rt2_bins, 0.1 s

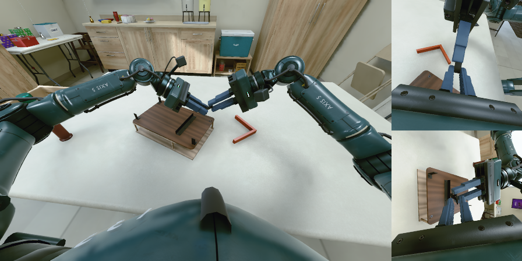R 472 -11 197, -1 84 -54, -1 54 84, 14. L 467 20 183, 0 -85 -53, -100 0 0, 14. Base. Head 6 45. Camera 110 9 439, 70 7 -71, 10 -99 0

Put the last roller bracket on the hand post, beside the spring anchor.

0 128 128 127 128 128 128 223 128 128 128 128 128 128 234 128 128 128 128 128
